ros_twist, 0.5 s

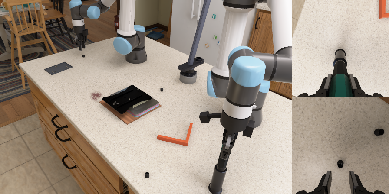R 326 -681 81, -1 0 -100, -87 -50 0, 32. L 494 569 198, 0 0 -100, -90 -43 0, 28. Camera 1036 817 761, -54 -62 -57, -76 65 1

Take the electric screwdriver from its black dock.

right_twist: {linear: {x: 0.000, y: 0.000, z: 0.000}, angular: {x: 0.00, y: 0.00, z: 0.00}}
right_gripper: {position: 0.032}
left_twist: {linear: {x: -0.001, y: 0.000, z: 0.067}, angular: {x: 0.00, y: 0.00, z: 0.00}}
left_gripper: {position: 0.000}
